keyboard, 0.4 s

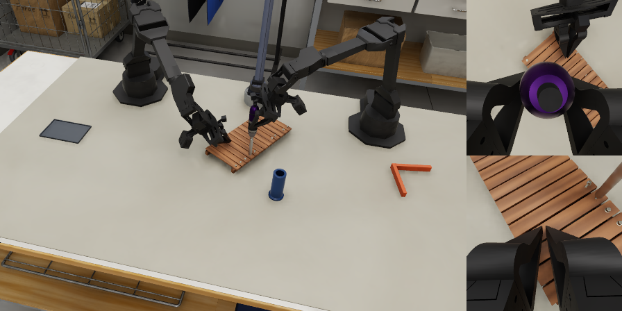R 16 852 975, 61 77 20, 30 1 -95, 4. L 92 726 917, -44 90 -2, -5 0 100, 30. Camera 887, 3 69 73, 100 -4 0

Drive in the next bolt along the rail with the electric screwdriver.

L> x4
